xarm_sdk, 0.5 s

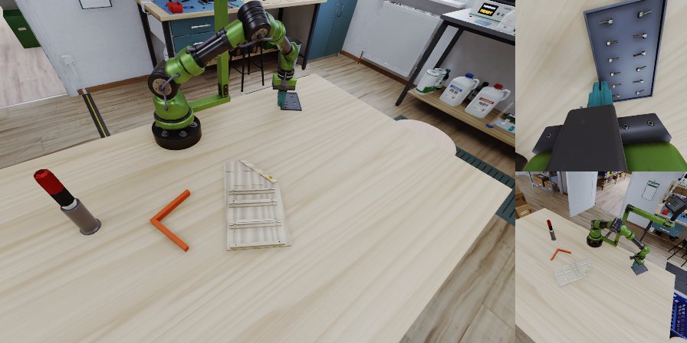R 35 471 16, -1 1 -100, 56 83 0, 2. Camera 703 -203 584, -50 44 -74, 59 80 8
arm.set_servo_cartesian([35.2, 470.7, 15.9, 179.8, -0.6, 146.1])
arm.set_gripper_position(20)

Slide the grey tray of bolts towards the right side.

arm.set_servo_cartesian([58.7, 429.6, 15.9, 180.2, -0.2, 145.5])
arm.set_gripper_position(0)
